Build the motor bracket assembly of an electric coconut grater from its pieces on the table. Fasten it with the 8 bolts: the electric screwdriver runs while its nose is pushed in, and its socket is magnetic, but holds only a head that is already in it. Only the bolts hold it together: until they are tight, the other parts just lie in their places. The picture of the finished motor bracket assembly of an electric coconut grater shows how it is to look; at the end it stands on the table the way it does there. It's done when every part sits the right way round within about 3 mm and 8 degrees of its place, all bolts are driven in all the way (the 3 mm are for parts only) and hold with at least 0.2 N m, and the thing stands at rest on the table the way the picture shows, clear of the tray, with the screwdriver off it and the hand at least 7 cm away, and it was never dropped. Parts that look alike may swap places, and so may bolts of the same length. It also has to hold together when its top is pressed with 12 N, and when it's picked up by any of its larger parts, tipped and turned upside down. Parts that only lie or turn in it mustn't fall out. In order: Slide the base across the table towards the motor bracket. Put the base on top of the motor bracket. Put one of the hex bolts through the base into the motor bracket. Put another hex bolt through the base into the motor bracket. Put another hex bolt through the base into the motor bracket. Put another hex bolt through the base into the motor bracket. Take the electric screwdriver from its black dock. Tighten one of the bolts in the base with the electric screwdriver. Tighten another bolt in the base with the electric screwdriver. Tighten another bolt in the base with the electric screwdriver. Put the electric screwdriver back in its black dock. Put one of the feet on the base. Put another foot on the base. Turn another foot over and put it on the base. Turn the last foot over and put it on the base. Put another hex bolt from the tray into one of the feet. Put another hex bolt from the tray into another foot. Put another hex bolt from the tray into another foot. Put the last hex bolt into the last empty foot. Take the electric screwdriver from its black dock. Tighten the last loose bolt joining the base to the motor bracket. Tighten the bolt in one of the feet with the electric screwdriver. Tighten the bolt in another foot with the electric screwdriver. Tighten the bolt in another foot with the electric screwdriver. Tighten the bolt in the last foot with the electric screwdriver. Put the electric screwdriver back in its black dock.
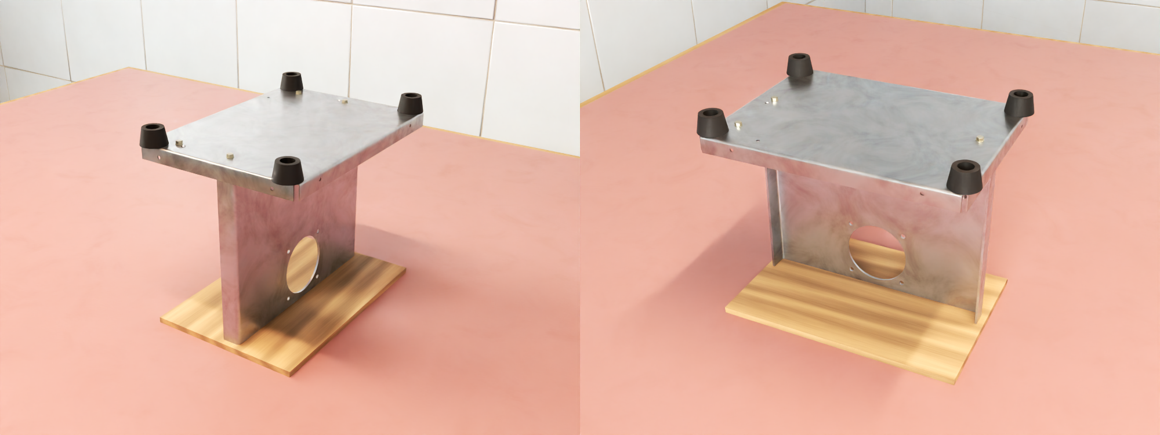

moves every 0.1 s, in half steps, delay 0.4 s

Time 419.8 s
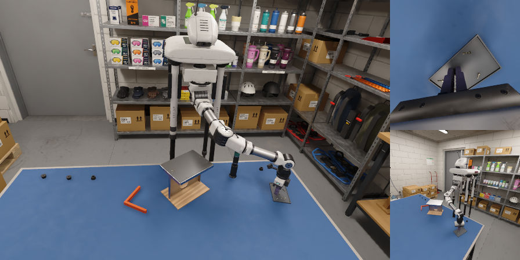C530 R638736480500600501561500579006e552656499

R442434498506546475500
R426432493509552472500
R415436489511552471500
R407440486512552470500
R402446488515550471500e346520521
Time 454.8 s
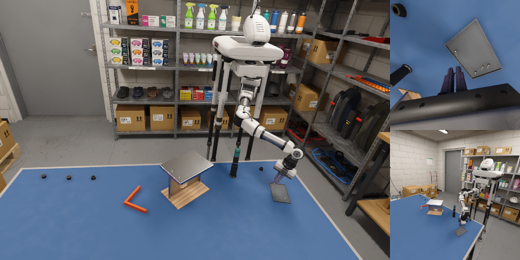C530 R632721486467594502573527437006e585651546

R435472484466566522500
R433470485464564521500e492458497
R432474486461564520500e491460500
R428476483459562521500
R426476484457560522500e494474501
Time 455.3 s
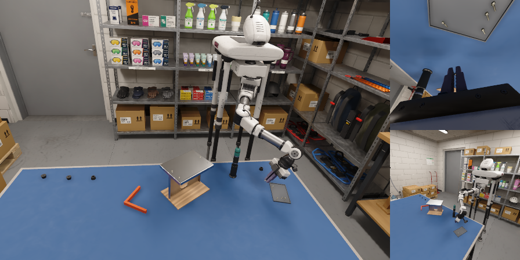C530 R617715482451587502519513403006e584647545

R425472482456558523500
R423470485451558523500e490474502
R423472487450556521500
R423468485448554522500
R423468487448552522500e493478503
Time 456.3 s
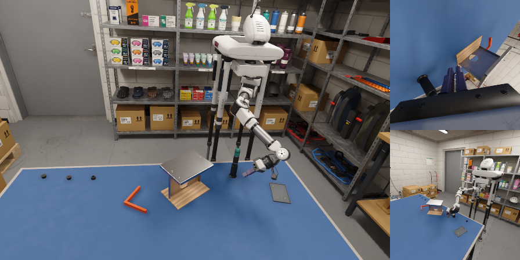C530 R579701474425566503442435451006e579635546

R429464495438540522500
R432466496436538523500
R434466500436536523500
R436468501434534524500
R439468502433532522500
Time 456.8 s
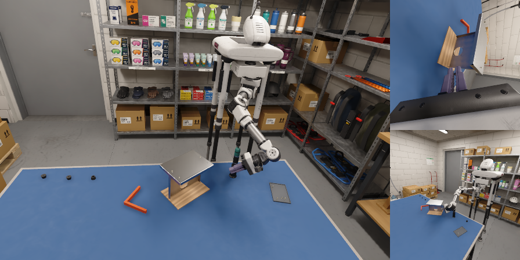C530 R560691472414552504449415513006e575633548

R444472502431528523500e485496507
R446478503431526523500
R451482503430524524500
R452490507431522523500
R461494507437518521500e493504503
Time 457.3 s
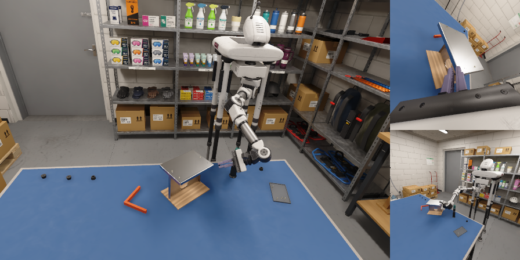C530 R544683473407536505477433570006e570633550

R471500509445514519500e500496500
R484502508452510516500
R492508506464506512500
R495506504475504507500
R497502504485504505500
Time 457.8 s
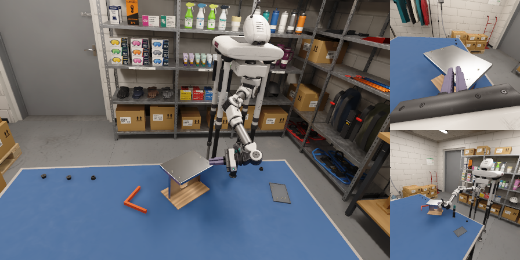C530 R533681474402521505501479598006e568634551

R497500504
hold
hold
hold
hold
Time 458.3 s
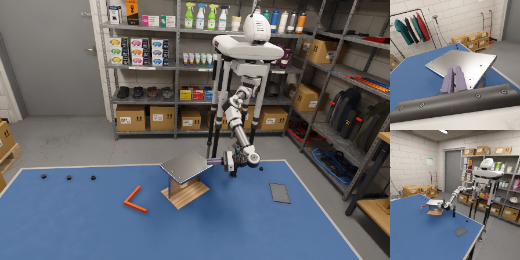C530 R532682475401515506506500600006e568636551

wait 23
R502500504
R502502510
R503504521
R503506530e481484511
R503508530
R501510526e492482506
R501510517
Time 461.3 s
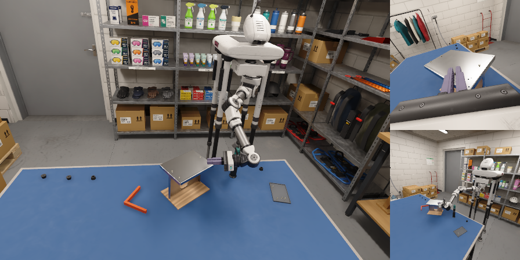C530 R532682477401515506506500600006e566635552

hold
hold
hold
hold
hold
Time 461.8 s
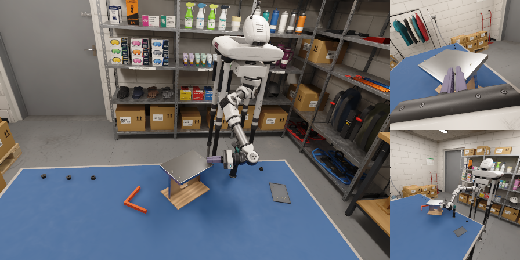C530 R533684483401515506506500600006e564632554

hold
R500502500
hold
R500504500
hold
R500504500
R500504500
R500504500
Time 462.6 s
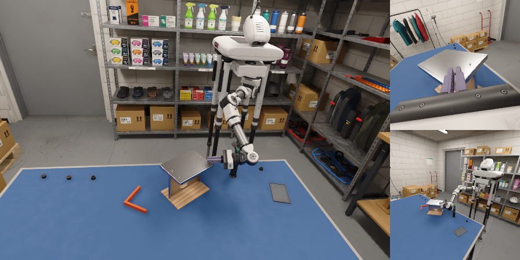C530 R533685483401515506506500600006e564633554

R500504500
R500504500
R500504500
R500504500
R500504500
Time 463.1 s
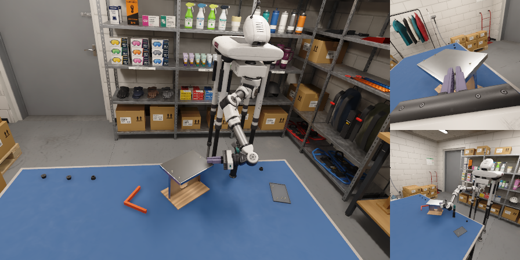C530 R533685483401515506506500600006e564633554

hold
R500504500
hold
R499504498
R501504497
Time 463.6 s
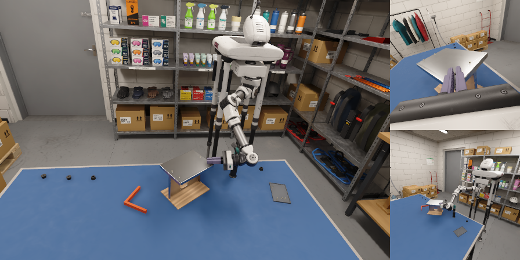C530 R533686483401515506506500600006e564634554

hold
hold
hold
hold
hold
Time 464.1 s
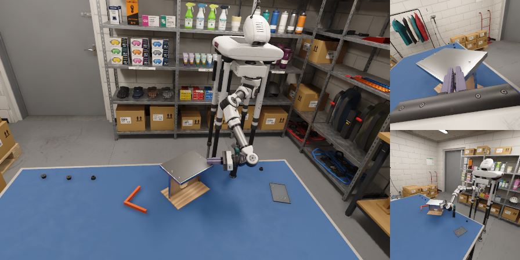C530 R533687483401515506506500600006e564634553

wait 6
R499504498499498498514
R499504498499498498507
hold
R501504497500500500500
R500502500
hold
hold
hold
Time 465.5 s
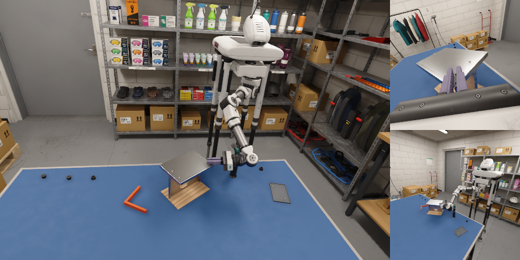C530 R533687483401515505505500600020e564634553

hold
hold
hold
hold
hold
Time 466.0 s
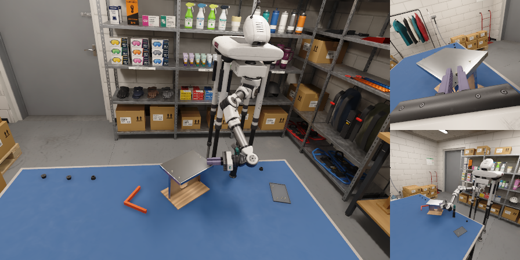C530 R533687483401515506506500600013e564634553

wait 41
R502500499
R506492499
R509482500
R509464500
R507450501
R506440499
R504442500
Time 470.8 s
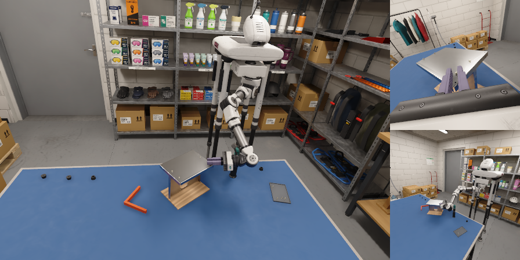C530 R534686483401515506506500600013e564633553

R503454501
R500470500
R500486500
hold
hold
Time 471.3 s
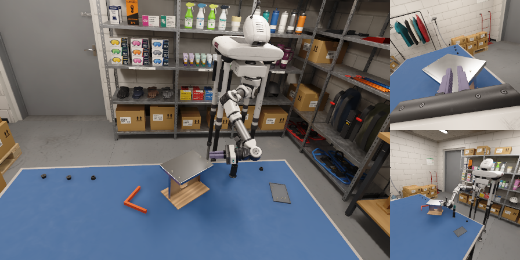C530 R535674483401515505506500600013e563625555

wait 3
B500499500
B501496500
B502492500
B504486500
B505481500
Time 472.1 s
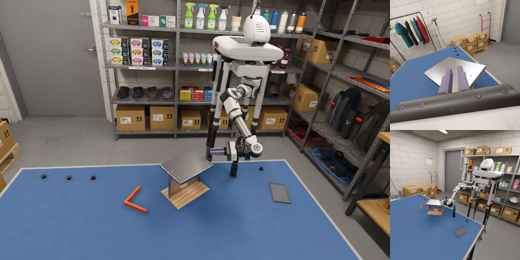C530 R535671483401515506506500600013e563624555

B506476500
B506472500
B507468500
B508464499
B510461499
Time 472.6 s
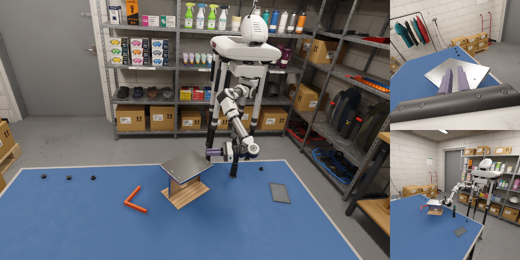C530 R528671480401515506506500600013e556624553

B510458499
B511457500
B511455500
B512454500
B511452500
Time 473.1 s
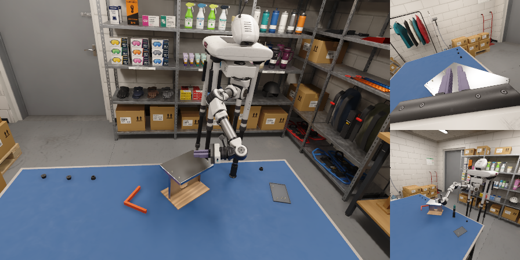C530 R510671474401515506506500600013e538624547

B511452500
R500500500 B511453500
B511455499
B511456499
B510458499
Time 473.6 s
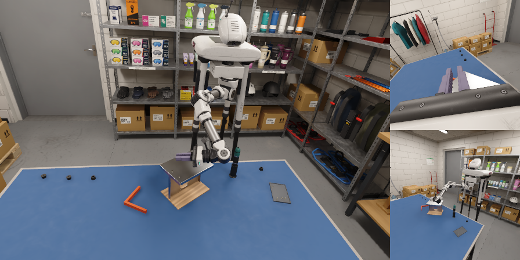C530 R487671466401515506506500600013e515624539

B510461500
B509464500
B508468500
B506472500
B505476500
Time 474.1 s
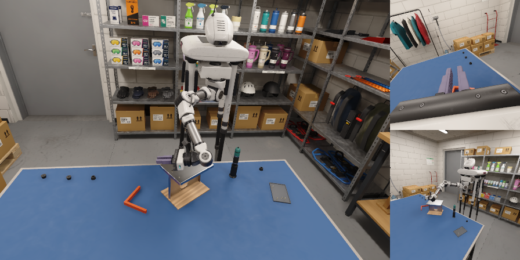C530 R466671459401515506506500600013e494624531

B505481500
B504486500
B502491500
hold
hold
